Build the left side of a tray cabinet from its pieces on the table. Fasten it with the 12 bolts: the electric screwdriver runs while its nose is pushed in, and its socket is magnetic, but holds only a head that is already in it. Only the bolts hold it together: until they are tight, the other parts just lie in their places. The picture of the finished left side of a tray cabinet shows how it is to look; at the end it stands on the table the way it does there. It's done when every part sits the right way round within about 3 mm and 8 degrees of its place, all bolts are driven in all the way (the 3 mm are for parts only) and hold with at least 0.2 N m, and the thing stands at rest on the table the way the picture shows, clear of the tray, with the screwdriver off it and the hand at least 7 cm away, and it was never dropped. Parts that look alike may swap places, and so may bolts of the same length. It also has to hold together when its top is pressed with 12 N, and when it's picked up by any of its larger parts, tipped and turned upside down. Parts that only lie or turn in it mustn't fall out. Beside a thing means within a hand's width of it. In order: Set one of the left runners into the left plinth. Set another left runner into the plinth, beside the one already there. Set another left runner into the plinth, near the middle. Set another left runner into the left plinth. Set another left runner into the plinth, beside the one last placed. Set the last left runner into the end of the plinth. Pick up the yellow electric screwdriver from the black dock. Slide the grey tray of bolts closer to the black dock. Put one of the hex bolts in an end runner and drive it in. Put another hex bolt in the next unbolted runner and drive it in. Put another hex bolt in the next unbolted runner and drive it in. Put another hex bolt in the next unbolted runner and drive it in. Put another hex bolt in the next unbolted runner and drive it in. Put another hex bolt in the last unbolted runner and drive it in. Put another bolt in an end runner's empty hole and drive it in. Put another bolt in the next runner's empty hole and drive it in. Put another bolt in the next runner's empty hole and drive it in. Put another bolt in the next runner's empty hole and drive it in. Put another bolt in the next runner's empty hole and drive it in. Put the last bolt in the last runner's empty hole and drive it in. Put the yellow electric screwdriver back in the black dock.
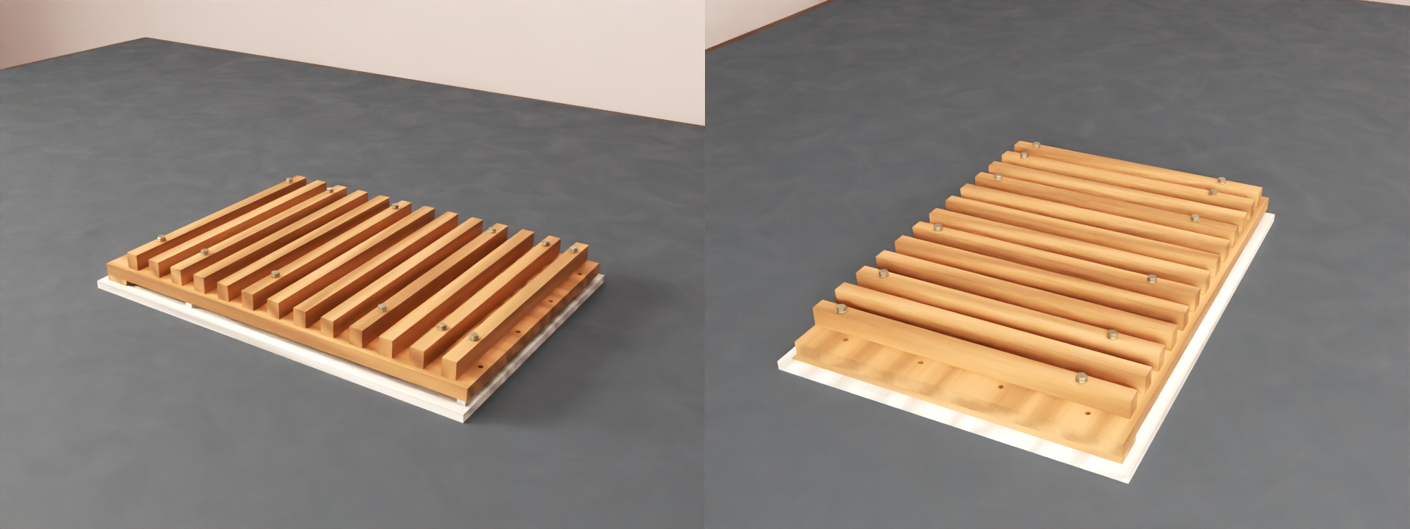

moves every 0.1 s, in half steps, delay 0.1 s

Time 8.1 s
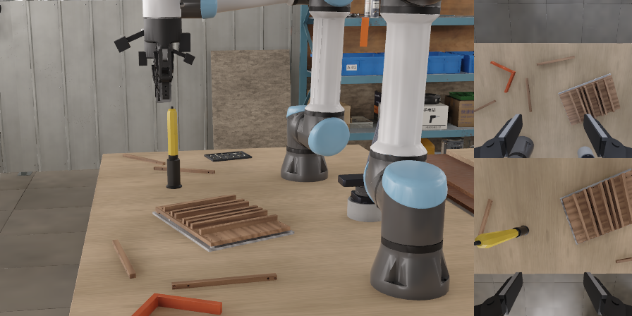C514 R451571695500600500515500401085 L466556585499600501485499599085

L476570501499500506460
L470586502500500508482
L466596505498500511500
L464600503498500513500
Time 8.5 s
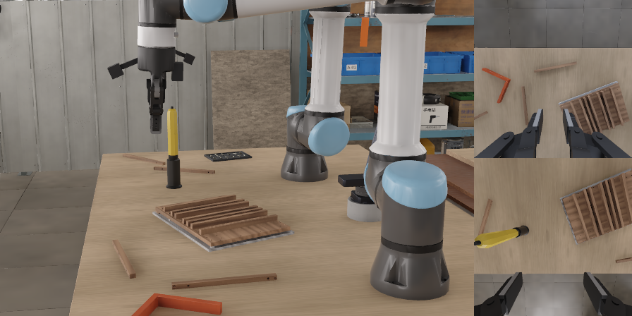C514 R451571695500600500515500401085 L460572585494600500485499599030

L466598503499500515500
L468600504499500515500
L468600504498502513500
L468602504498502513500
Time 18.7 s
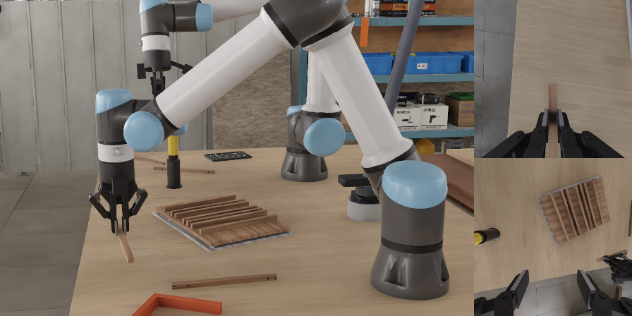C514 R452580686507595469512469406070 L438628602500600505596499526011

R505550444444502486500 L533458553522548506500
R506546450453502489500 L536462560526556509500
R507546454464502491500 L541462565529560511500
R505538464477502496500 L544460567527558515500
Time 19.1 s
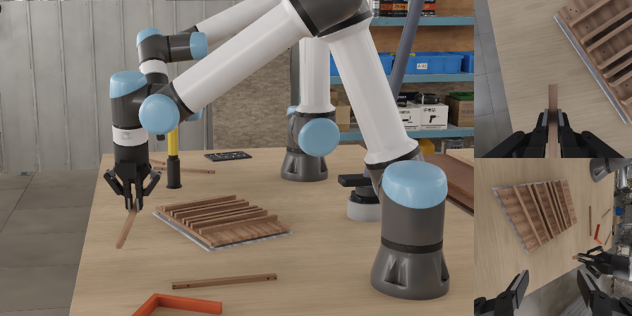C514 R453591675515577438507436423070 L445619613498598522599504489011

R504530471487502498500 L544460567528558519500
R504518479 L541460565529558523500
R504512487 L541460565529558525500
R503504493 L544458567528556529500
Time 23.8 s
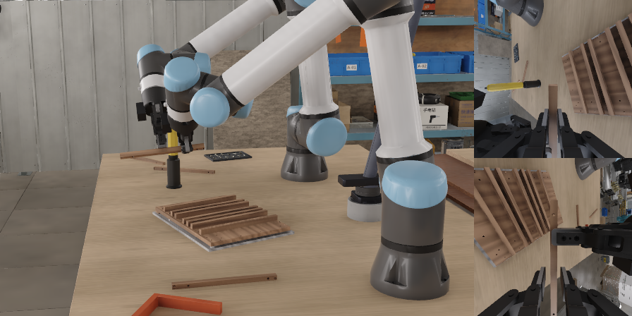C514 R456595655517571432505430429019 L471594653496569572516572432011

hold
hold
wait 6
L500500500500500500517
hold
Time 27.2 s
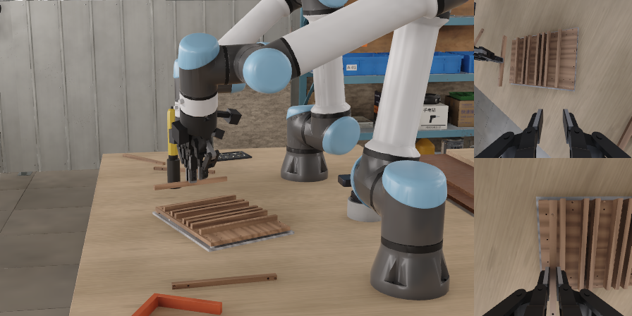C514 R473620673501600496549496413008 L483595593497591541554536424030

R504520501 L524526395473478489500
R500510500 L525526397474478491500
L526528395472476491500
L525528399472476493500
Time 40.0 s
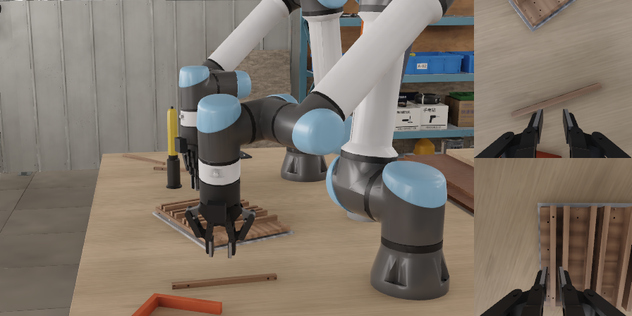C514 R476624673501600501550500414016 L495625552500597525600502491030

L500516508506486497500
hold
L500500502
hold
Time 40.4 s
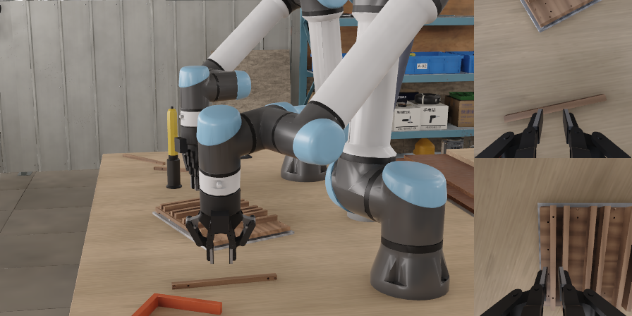C514 R476624673501600501550500414016 L495628553500596528600500500030

hold
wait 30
L500500500500498500500
L502500502500492498500
L505502503497484496503
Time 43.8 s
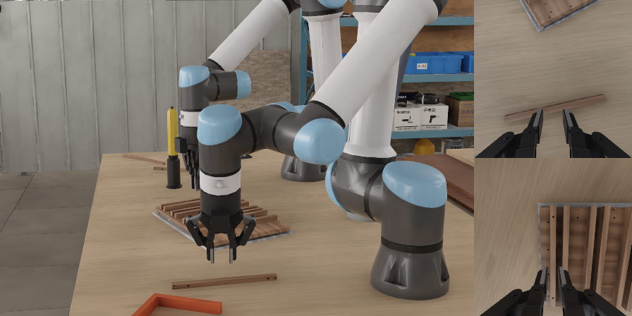C514 R476624673501600501550500414016 L495628554500596528600500501030

L509502504495472493503
L513502504494460491503
L517502505492448489495
L519502504491442487500
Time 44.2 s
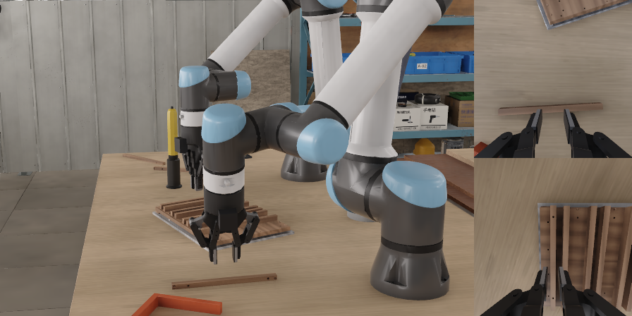C514 R476624673501600501550500414016 L497628554499597525598495521033

L519502504491440487500
L517502505489438488500
L520502506489438488500
L519502504490436490500
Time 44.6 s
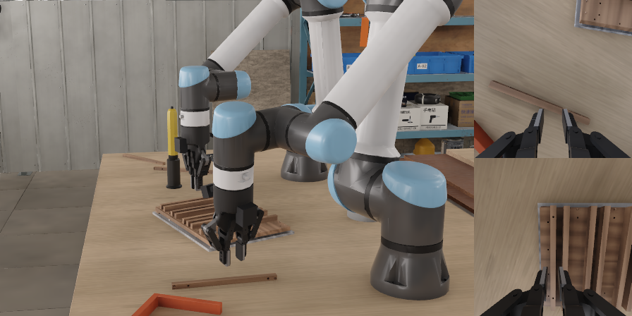C514 R476624673501600501550500414016 L501629555499598518578490562028

L517504503490436492500
L519504504491436494500
L519502504491438494500
L519502504491438496500
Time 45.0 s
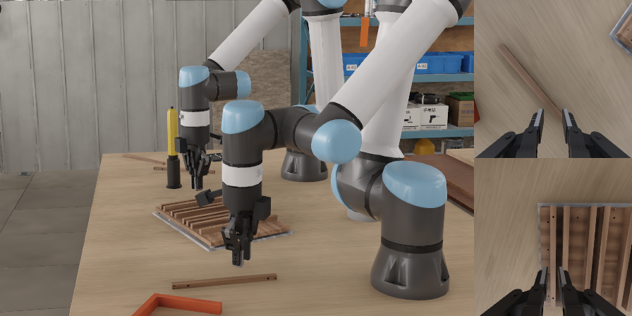C514 R476624673501600501550500414016 L506629556499599510538491592028

L519506504489440496500
L515508505491448498500
L513510504494458499500
L509512502496472499500
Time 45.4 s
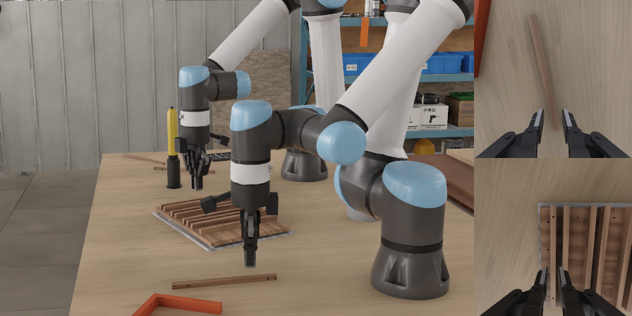C514 R476624673501600501550500414016 L510630557499600502495498600028

L504512501498484500500
L502510500498492500500
hold
hold
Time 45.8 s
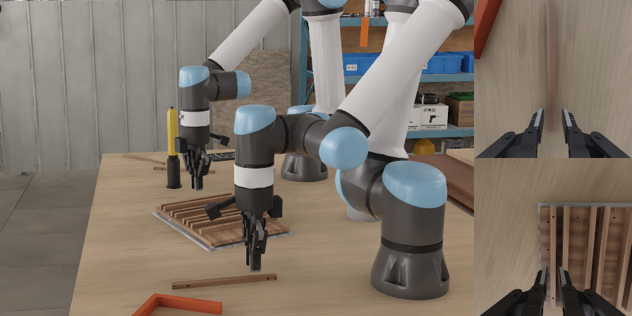C514 R476624673501600501550500414016 L511633557499600500480500598028

hold
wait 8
L502502500
L502506500
L500510500502500500500
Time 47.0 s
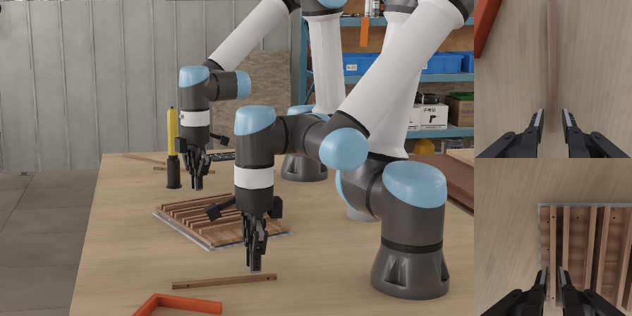C514 R476624673501600501550500414016 L511633557499600500480500598028

L500518500
L500524498
L500520498500498498500
L500514498
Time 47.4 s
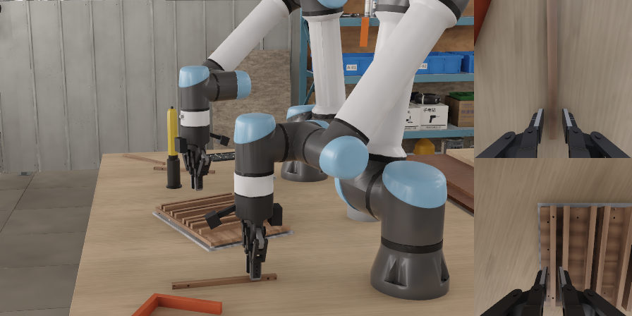C514 R476624673501600501550500414016 L511637557500600501480499598028

hold
L502502500
hold
hold
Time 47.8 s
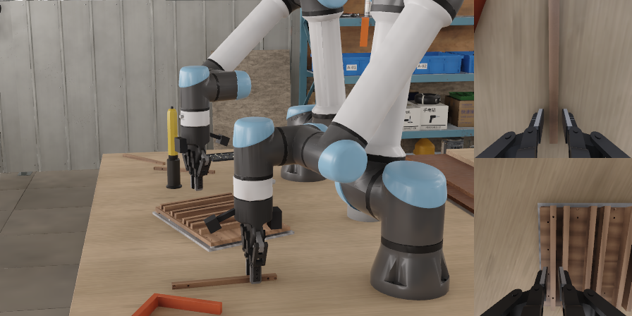C514 R476624673501600501550500414016 L511639557500600501479500598028

L500500500502500500472
hold
L500500500500500500500
hold
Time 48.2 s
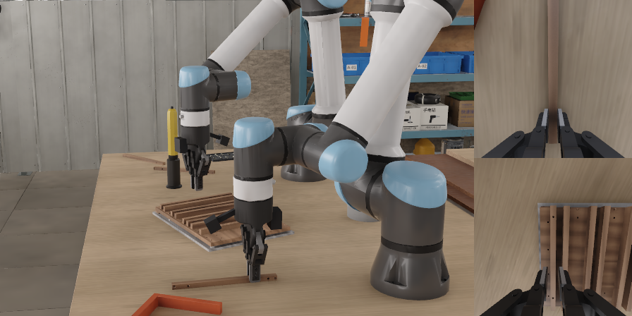C514 R476624673501600501550500414016 L511638557500600501479499598011

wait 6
R500498500498500500500
R500492492493500497500 L500492500
R500484482489502494540 L498482502
R499470465478506490540 L499470504
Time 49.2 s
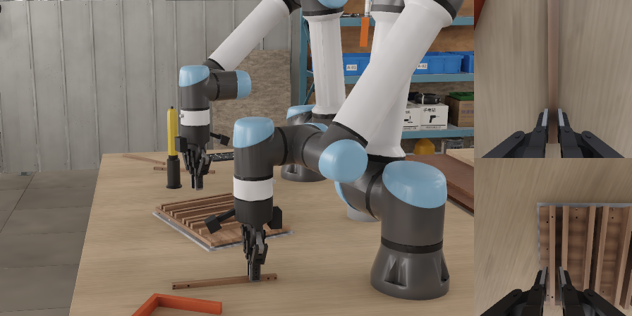C514 R476624673502600499550498414016 L511638557500600501479499598011

R497456452467510486540 L500462508502500502500
R495438434455512480513 L494452522509498502500
R495432422448514475500 L487452539513498504500
R494430418446514474500 L484452562520496506500
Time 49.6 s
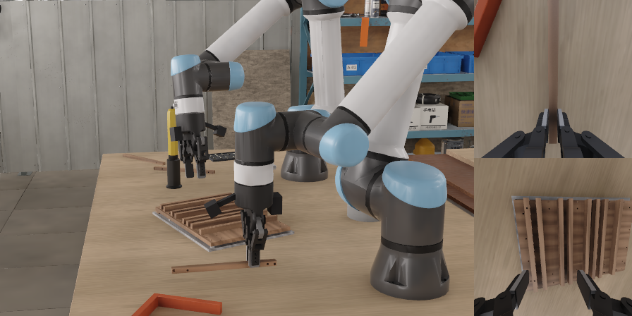C514 R476615662511597476544474414070 L511630559499600503478496598011

R495436422450512473500 L483458579528494507500
R496454427457510476500 L479460590532494508500
R500476439468508482500 L478462596534494510500
R505494452477504488500 L475460601534494510500
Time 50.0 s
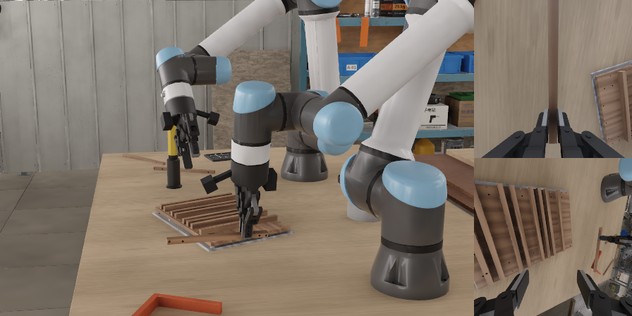C514 R475602646523579444528439426070 L507621575494598520475479595011

R508510468489502494500 L476462598536494509500
R506514478 L479462600536494509500
R504512487 L481462600536494509500
R503506493498500498500 L481462600536496507500
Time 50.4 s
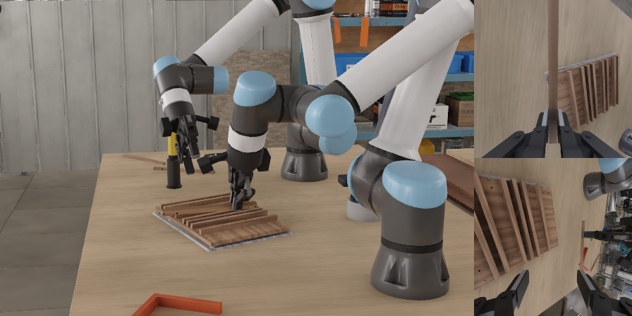C514 R476602638526572436523431431070 L502612597486590542473456586011

L478464598536496507500
L480468587534496508500
L484472574528496507500
L488480553522496506500
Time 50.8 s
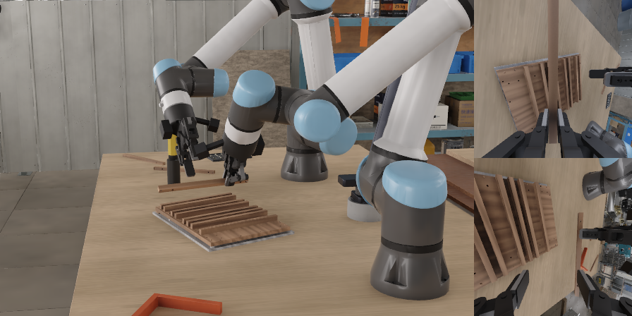C514 R477603637527572435523430432070 L498604617480577561473436572011

L492488534515498503500
L496494519
hold
hold
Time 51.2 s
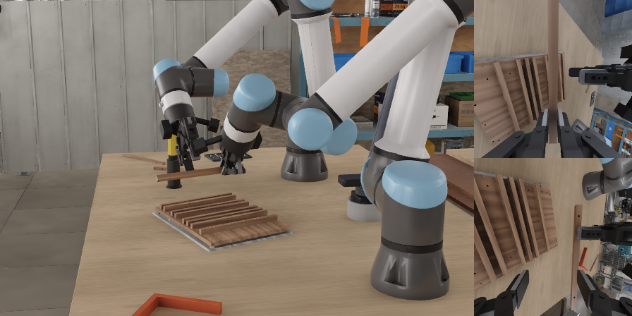C514 R477603637527571435523430432070 L496601626478570568473428564011

hold
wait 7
R500500500500500500460
R503496493500500500460
R505492485500500500460
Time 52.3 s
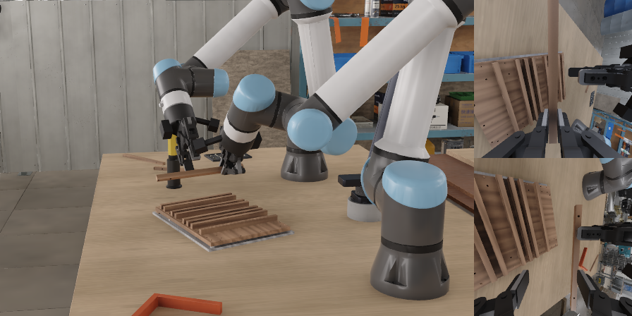C514 R477603637527571435523430432069 L496601626478569569473428564011

R509486474500500500477
R512482467
R512482465
R510488469
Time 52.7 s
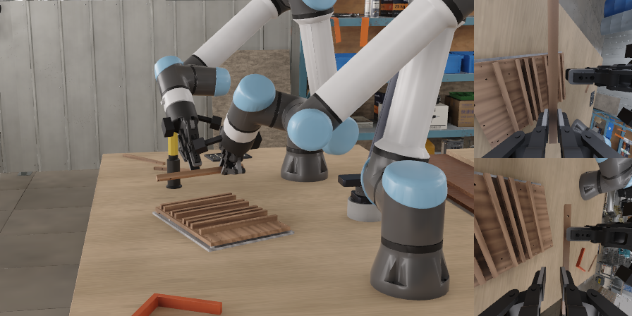C514 R479600632527572435522430432022 L496601626478569569473428564011

R508498476
R507506482
R504508491
R503508495
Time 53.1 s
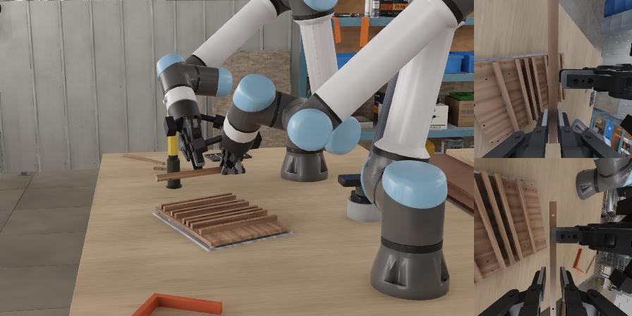C514 R481599626527572436523430432021 L496601626478569569473428564011

hold
R500502498
hold
hold
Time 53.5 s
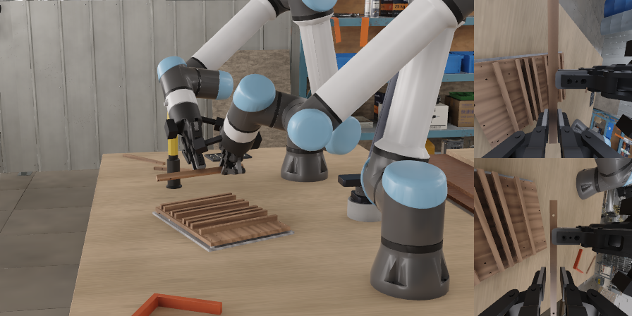C514 R481601625527571435522430432021 L496601626478569569473428564011

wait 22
R500500498500500500478
hold
hold
L500500500
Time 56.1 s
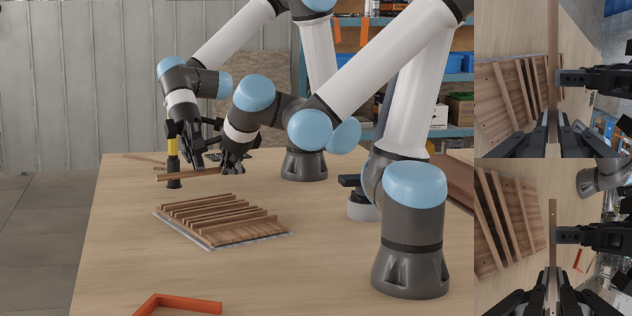C514 R481601625527571435522430432009 L496601626478569569473428564011

hold
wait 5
L500500500500500500517
hold
hold
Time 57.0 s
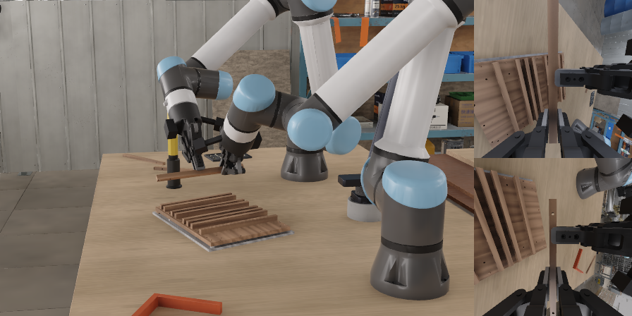C514 R481601625527571435523430432008 L496601626478569569473428564019

hold
hold
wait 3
L502498498
L503492493
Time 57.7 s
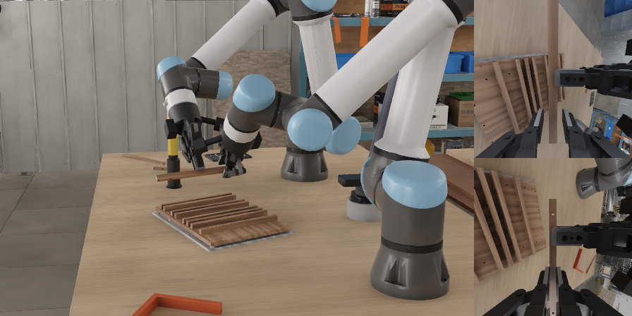C514 R481601625527571435522430432008 L496601626478569569473428564028

L505484485
L507472474
R500500502500500502500 L511464461
R499502504 L514464446498500500500
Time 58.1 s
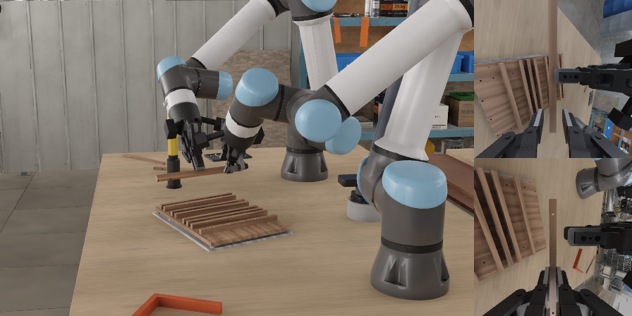C514 R481601625527571435523430432008 L498596621478569569474428564028

R500506510505500503500 L517472431494500499505
R501512526514498508500 L521488419487498498500
R503520544523494514500 L524506412483498497495
R505532566535492522500 L526522403479498498500
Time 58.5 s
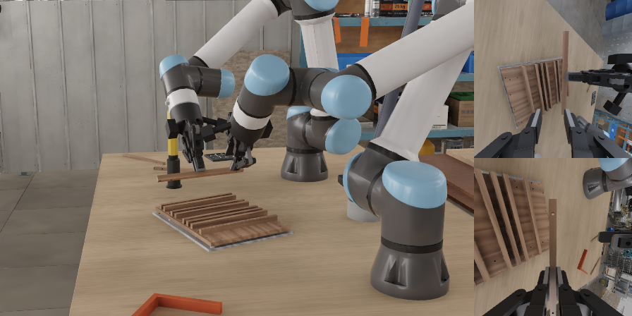C514 R481603629524577440526436428008 L501592605476572565473431567033

R504540583546490526500 L523532398477498498500
R503546597552488528500 L520536394477498498500
R501548598554488526500 L520536394477498496500
R499546590550488525500 L522534392477496496500
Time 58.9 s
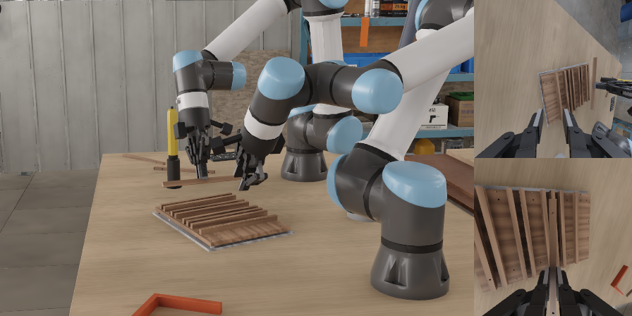C514 R481612648511594469542467415008 L506599583475581553472441576030

R500546575543488520500 L521534390477496496500
R501544555533492514500 L521534390477496496500
R502540532522496508500 L522534392477498498500
R501530516511498506500 L522532392477498498500
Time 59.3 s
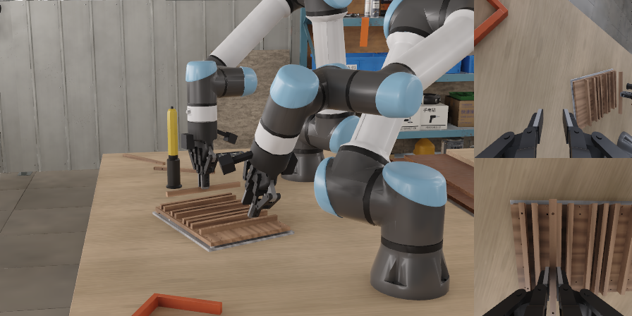C514 R482621662501600496550497413008 L510606560474588539469454583030

R503518506 L522532394477496498500
L524534393475496499500
L524534395475496497500
L522532394477496496500
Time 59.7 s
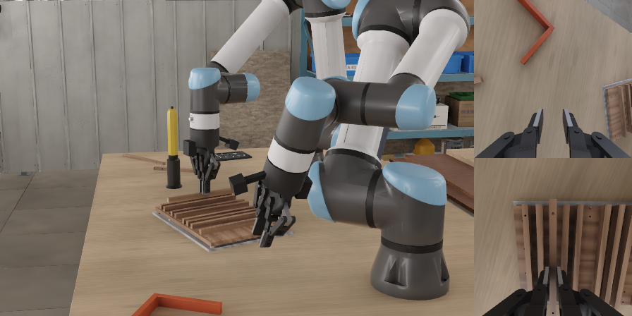C514 R482625663499600499550500414008 L515613537473593524467467589030

L520532394477496498500
L522532394476496501500
L521534390476496501500
L520534392475496499500
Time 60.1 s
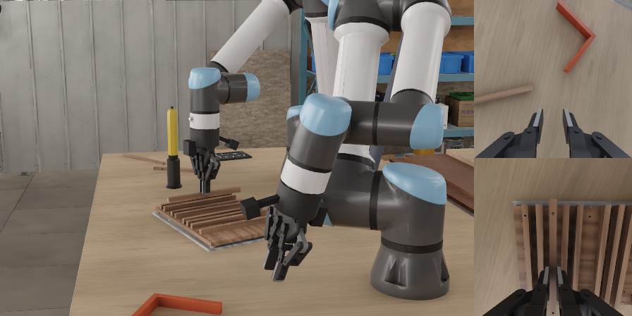C514 R482625663499600499550500414008 L520620514473596509465481592030

L521536398477494498500
L519530411480496500500
L516524424482496500500
L510514447485496499500
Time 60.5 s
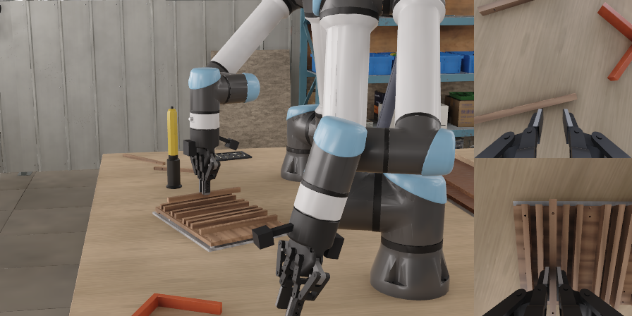C514 R482625663499600499550500414008 L524627493473596495462494592030

L508508468490498500500
L503504485
hold
L500500500
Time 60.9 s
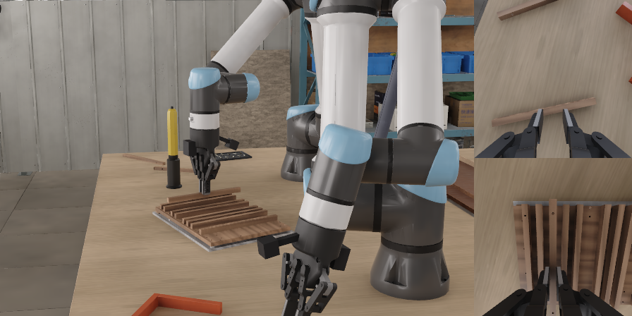C514 R482625663499600499550500414008 L525628487473596490461499592030

hold
hold
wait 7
R500502500
R498506500
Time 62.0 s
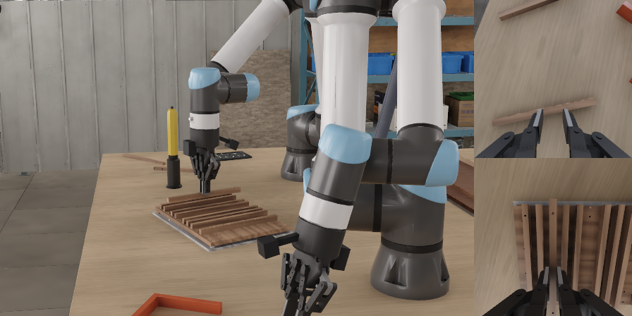C514 R482625663499600499550500414008 L525628487473596490461499592030

R498510500500500498500
R498510502
R500510502
R500510500502500500500
